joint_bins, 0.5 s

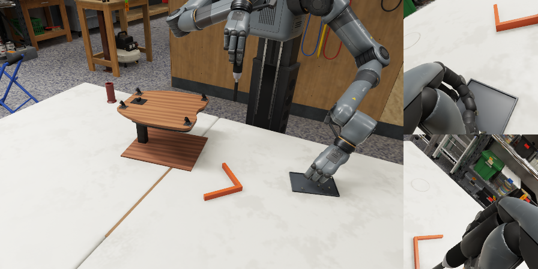R joints 63 14 -58 112 29 -98 66, 479 161 1140, 6 3 -100, 92 38 7, 15, tips 7 30 122, 25 64 124, 6 60 124, -14 43 56. L joints -20 47 2 99 66 -49 -6, 407 447 789, -12 -27 -95, -99 4 12, 0, tips 17 -40 107, 24 -51 109, 6 -44 66, -13 -42 59. Torso joints 740. Base. Camera 1198 638 1406, -64 -55 -54, -66 75 2

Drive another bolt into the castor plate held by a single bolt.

128 128 128 128 128 128 128 1 128 128 128 128 128 128 128 128 128 128 128 128 170 127 114 115 166 76 164 0 128 128 128 128 128 128 128 128 128 128 128 128 128 128 128 128
